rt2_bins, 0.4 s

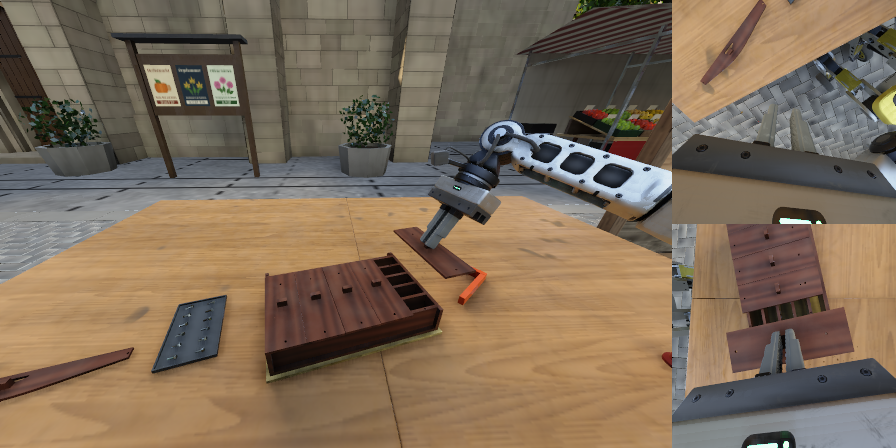R 414 -350 912, 5 52 -85, 99 -10 0, 7. L 328 303 1032, 0 0 -100, -87 -50 0, 19. Base. Head -22 26. Camera 125 -34 1137, 83 -33 -44, -37 -93 0

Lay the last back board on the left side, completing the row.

0 128 123 96 128 128 128 255 128 128 128 128 128 128 212 128 128 128 128 128
